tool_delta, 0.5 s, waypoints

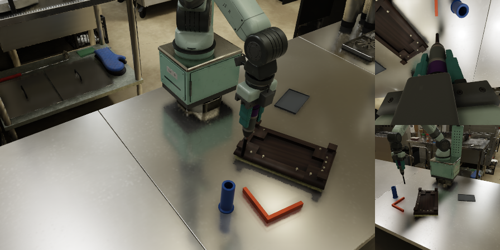R 167 596 721, -3 100 7, -81 1 -58, 33. Camera 882, 0 65 76, 100 0 0

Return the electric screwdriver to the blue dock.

R534588497498508492467
